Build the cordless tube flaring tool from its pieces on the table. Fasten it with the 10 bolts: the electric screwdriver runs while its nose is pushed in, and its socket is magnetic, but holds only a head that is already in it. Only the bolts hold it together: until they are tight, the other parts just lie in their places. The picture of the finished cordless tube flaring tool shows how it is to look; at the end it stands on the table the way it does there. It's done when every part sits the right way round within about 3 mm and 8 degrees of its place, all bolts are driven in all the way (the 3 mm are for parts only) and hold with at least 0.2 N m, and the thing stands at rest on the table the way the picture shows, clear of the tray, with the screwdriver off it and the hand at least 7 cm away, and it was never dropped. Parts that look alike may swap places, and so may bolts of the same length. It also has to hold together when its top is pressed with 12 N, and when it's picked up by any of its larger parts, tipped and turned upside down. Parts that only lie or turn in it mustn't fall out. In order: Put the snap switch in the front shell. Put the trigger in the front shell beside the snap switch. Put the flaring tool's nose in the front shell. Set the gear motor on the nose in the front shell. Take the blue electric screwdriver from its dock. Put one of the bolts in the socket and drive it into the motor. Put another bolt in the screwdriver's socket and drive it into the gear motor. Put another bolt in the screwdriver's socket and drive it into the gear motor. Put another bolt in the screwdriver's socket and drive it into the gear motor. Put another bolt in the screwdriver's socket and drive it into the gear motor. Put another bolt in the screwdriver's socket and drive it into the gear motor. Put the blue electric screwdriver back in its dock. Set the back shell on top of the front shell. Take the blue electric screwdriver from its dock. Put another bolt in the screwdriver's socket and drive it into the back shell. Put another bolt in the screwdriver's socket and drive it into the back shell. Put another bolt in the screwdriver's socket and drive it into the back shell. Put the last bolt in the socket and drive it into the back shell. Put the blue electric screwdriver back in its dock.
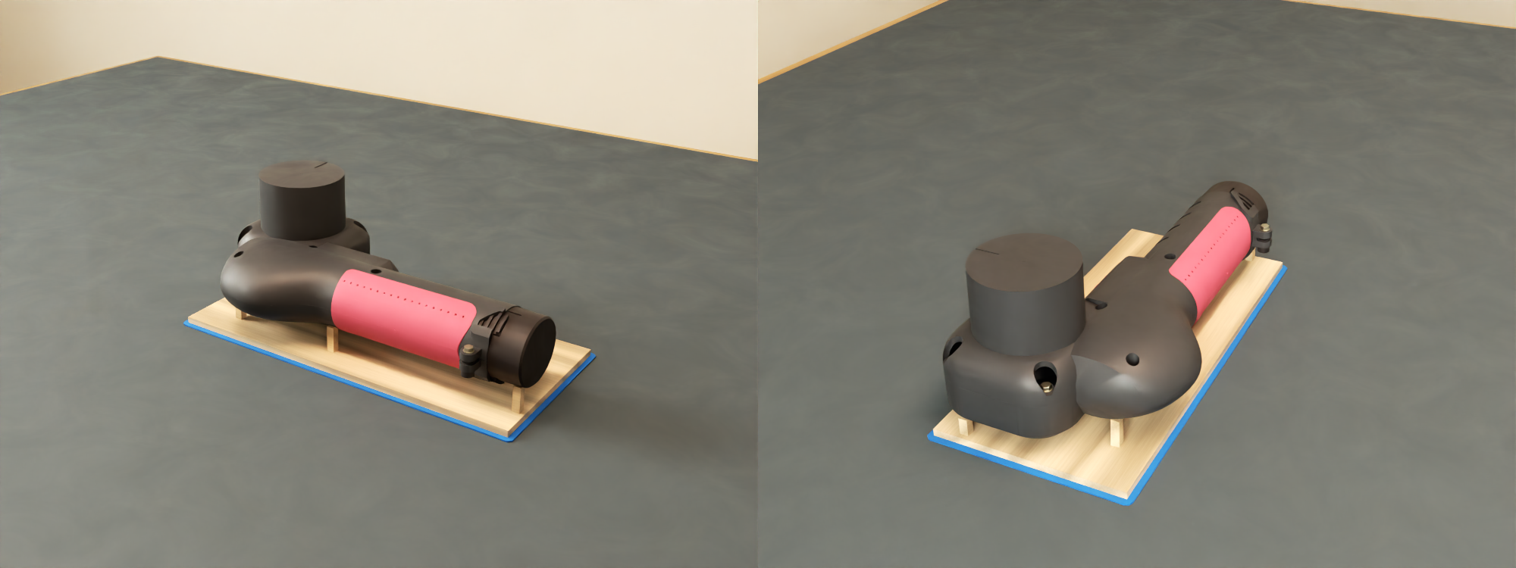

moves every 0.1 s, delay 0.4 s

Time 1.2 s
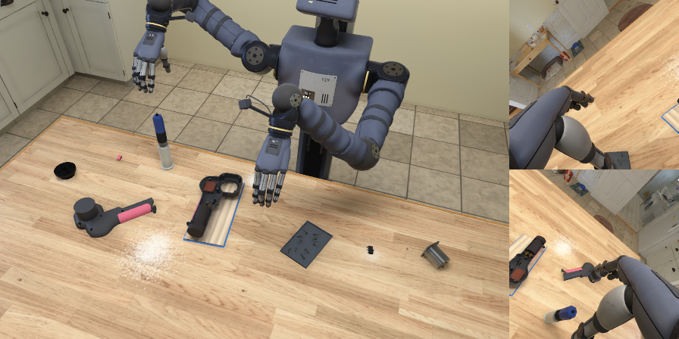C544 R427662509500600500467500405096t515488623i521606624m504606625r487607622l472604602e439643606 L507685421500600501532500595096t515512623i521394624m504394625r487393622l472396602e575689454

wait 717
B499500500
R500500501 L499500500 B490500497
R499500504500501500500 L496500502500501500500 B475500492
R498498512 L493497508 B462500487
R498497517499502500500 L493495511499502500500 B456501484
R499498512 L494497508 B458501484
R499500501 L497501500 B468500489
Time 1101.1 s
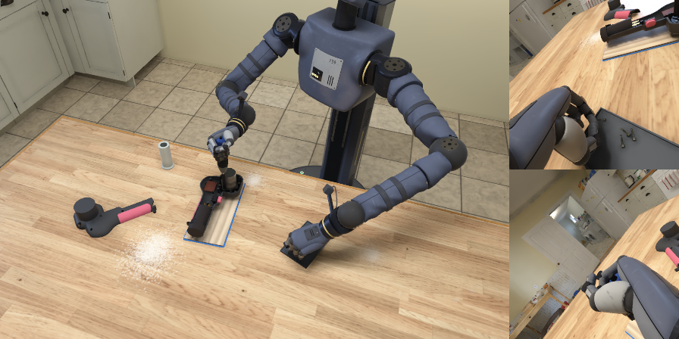C544 R479695457525507404404495474000t535565602i520539567m505537569r491531565l479529565e471722581 L531750417486598516595509530000t517458606i519450608m507455564r490458557l478458552e630680447

R500477499e492485492 L487480522511482503500m500500501
R498479498 L487479525512480503500
R496480497501500499500e493486494 L487478526513479504500
R493479495500499494500t499505497 L487478526514479504500
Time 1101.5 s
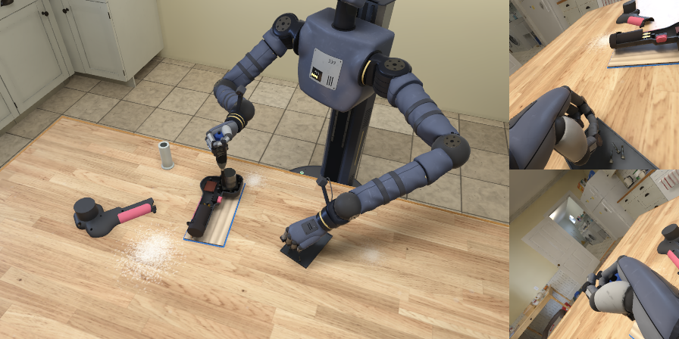C544 R478690457525506403403496475000t535565602i520539568m505537569r491530565l478529565e470720580 L527746422480595523589508544000t517458606i520450608m507455564r490458557l479458552e631678447

R487479491500498487500e494483491 L486478524514478504500
R475481486500496478500 L486478524514478503500
R464484481500495472500l500511484e492478490 L485477525514479504500
R460486479499495469500e492476489 L485477525514479504500
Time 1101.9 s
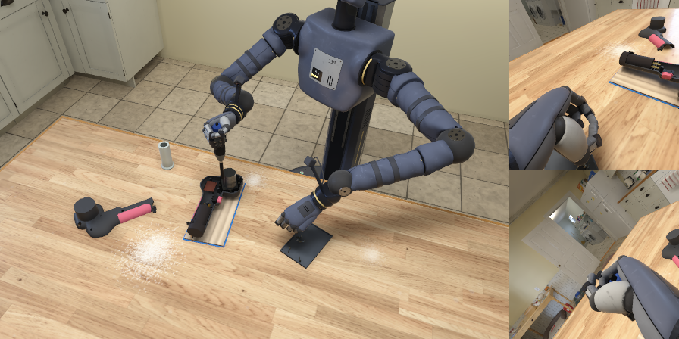C544 R476679455526505403403500474000t535565602i520539568m505537569r491530565l478529565e467713576 L520735435465588533569500572000t517458606i520450608m507455565r490458557l479458552e632673447

R460485480499495468500 L486478525513480503500
R464485482499495469500r499512491 L489481522511482503500e485496497
R469486483499495473500i500506486 L491485519510485503500
R474490486500496478500 L493488516508488503500
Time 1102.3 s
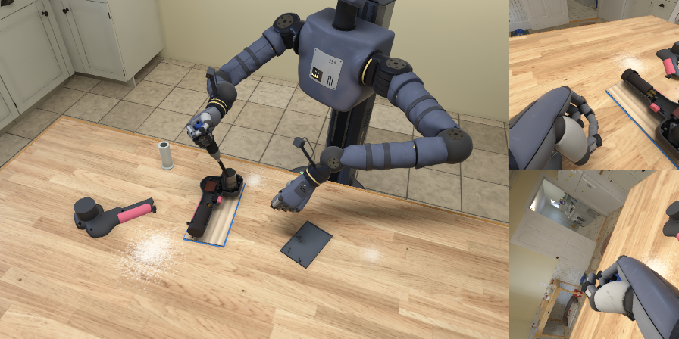C544 R464673448531494405410531469000t535565602i520539567m505537569r491530565l479529565e465707572 L514726445451579536546488588000t517458606i520450608m507455565r490458557l479458552e630673446

R479494488501497482500 L494491513507490501500
R485495492500498487500 L495491509505493501500
R492496495500499492500 L497494506503496501500
R497497499501500496500
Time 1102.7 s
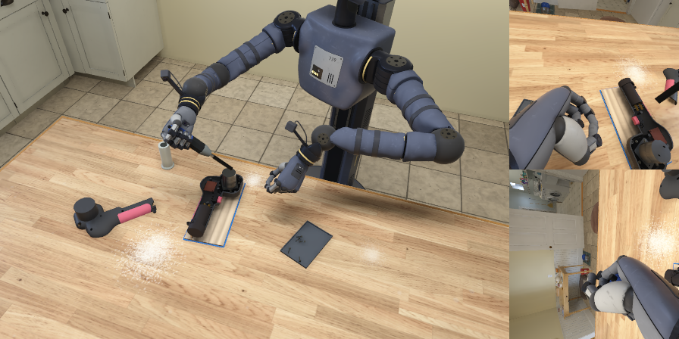C544 R449666440532477408434565461000t535566602i520539567m505537569r491531565l479529565e464695566 L509718454438571534523475594000t517458606i520450608m507455565r490458557l479458552e624672445

R500498500501500498500
Rm500507483 L501499500500500500500
hold
hold
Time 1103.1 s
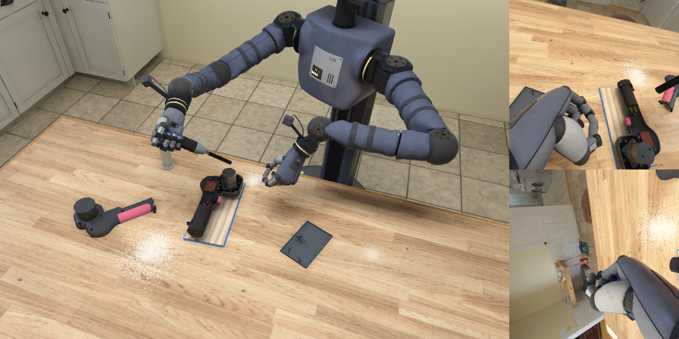C544 R444664437530471409447574459000t535566602i520539567m505537569r491531565l479529565e466690561 L507715457434567533515469594000t517458606i520450608m507455565r490458557l479458552e620672444

Rt498504498 L500500501
hold
Rl500511485
Rr498511490
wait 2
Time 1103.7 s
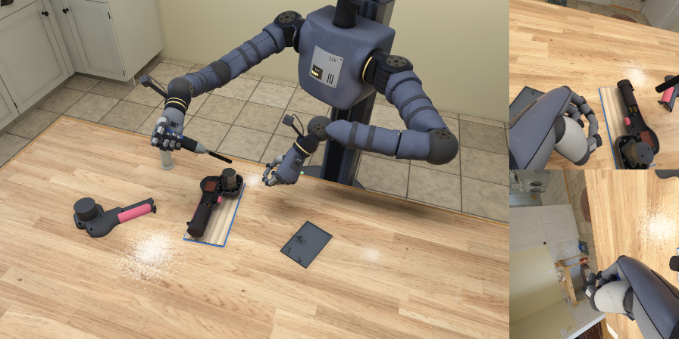C544 R444665437530471409448575459000t535565602i520539567m505537569r491531565l479529565e466690561 L507714457434567533515469594000t517458606i520450608m507455565r490458557l479458552e620672444

Rl499510485
hold
hold
hold
hold
hold
hold
hold
hold
hold
Rr499512491
hold
hold
hold
hold
Rl500511485
hold
hold
hold
hold
Rt499504497
Rr499512490
hold
hold
hold
hold
hold
hold
Rt499504498
hold
hold
hold
hold
hold
hold
hold
Rl499510484
hold
hold
hold
hold
hold
hold
hold
Rt498504498l500511485
hold
hold
hold
hold
hold
hold
hold
Rr498511490
Rt499504497
hold
hold
hold
hold
Rr499512490
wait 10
Rr499512491
hold
hold
Ri499506485
hold
Rt498504498
hold
hold
hold
hold
Rt499504498
Ri500506485
hold
hold
Rm499507483r499511490
hold
hold
hold
hold
hold
Rt499504497
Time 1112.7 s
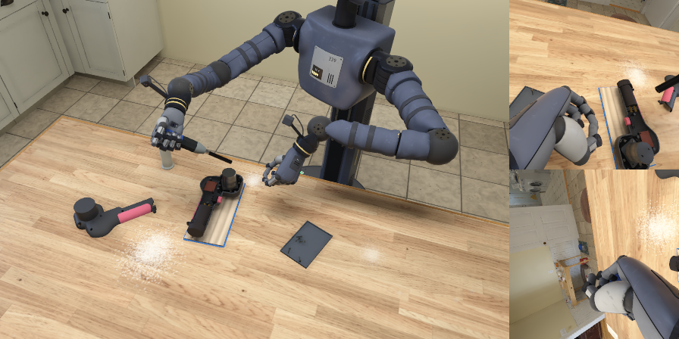C544 R444665437530471409448575459000t535565602i520539567m505537569r491531565l479529565e466690561 L507715457434567533515469594000t517458606i520450608m507455565r490458557l479458552e620672444

Rm500507483r498512490
hold
hold
hold
hold
hold
hold
Ri500506486
hold
Rr499512491
hold
Rm501507483
hold
hold
hold
hold
Rl499510485
hold
Rm500507482
hold
Rr499512490
hold
hold
hold
Rm499507483
hold
Rl500511485
hold
hold
hold
hold
Rm500507483
hold
hold
hold
hold
hold
hold
hold
Ri501506486
hold
hold
Rt498504498m500507483
hold
Ri500506486
hold
hold
hold
hold
Ri499506486
hold
hold
Rt499504498r498511490
hold
hold
hold
hold
hold
hold
hold
Rt499504497
hold
hold
Rt499504497
Rr499512491
hold
Ri500506485
hold
hold
hold
hold
hold
hold
Rt498504498
hold
hold
hold
Rt499504498
Rr499512490
hold
Rl499510485
hold
hold
Rm501507483
hold
hold
Rm500507483
hold
Rl500511485
Ri500506486
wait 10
Rm499507483
hold
hold
Rt499504497
hold
Rm500507483
hold
hold
hold
hold
hold
hold
hold
hold
Rr498511490
hold
Rt498504498
hold
hold
hold
hold
Rr499512490
hold
hold
hold
hold
hold
Rm501507483
hold
hold
Rt499504498m500507483
hold
hold
Rt499504497r499512491
hold
hold
hold
hold
hold
hold
hold
hold
hold
Rm499507483
hold
hold
Rr499511490
hold
Rm500507483
hold
hold
Rl499510484
hold
hold
Rt499504498
hold
hold
Rl500511485
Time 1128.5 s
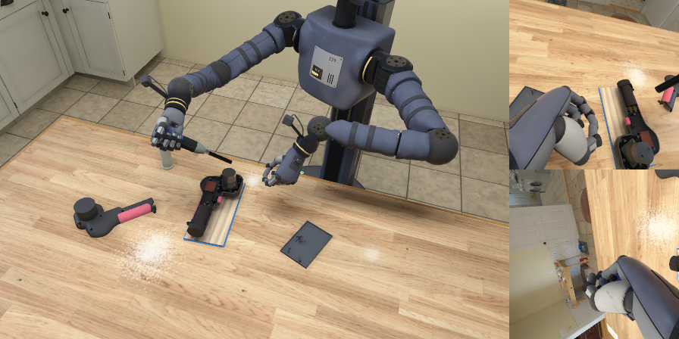C544 R444665437530471409448575459000t535565602i520540567m506537569r491531565l479529564e466690561 L507715457434567533515469594000t517458606i520450608m507455565r490458557l479458552e620672444

hold
Rt498504498
Rr498512491
hold
hold
hold
hold
hold
hold
Rt499504497
hold
hold
Rm501507483
Rr499512490
hold
Rm500507483
hold
hold
hold
hold
hold
Ri499506485
hold
hold
hold
hold
hold
hold
hold
Rm499507483
hold
Ri500506485
hold
Rm500507483
hold
hold
hold
hold
hold
hold
hold
Rt499504498
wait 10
Rm501507483
hold
hold
Rm500507483
hold
L501501498500498499500t502492495i502508494r500500501l500501501
Rt498504497 L502504493501495497500t501498498i501501497m500500502r500501502l500501502
Ri500506486 L504509486502491494500t500505501i499493500m500501507r500502506l500501503
L507515479502486491500t500509502i499489500m500501505r500501504l501502506
L511520473503481489500m500500506l500501505
L514523469503477486500t500505500m500500502r500500502l500501504
L517524466503475484500m500500504e480499499
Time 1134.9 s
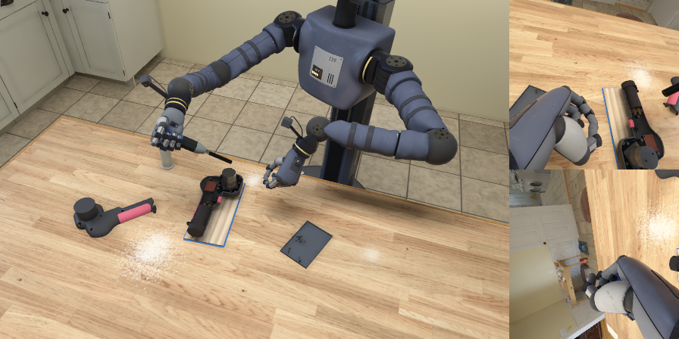C544 R444665437530471409448575459000t535565602i520540567m506537569r491531565l479529564e466690561 L507716455434569530509467594000t518458605i520450607m507456566r490458558l478459553e619672444

L517524466502475484500r500500502
Rt499504498 L518525466501474483500r500500502
L520528466500473483500
L521529468499474483500r500500502e472506502
